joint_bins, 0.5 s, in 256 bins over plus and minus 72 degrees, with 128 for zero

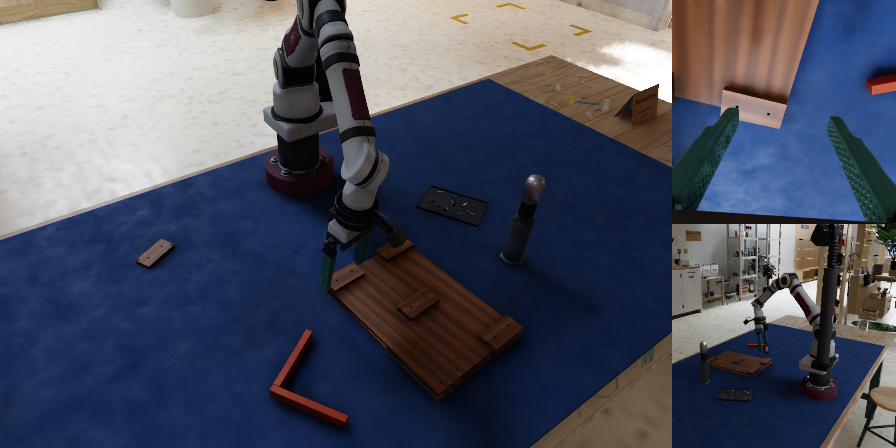R joints 17 43 87 -24 68 133, 402 -144 88, -16 -4 -99, 25 -97 0, 80. Camera 923 -510 741, -63 42 -65, 55 83 1

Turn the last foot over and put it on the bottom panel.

143 123 143 109 130 116 255
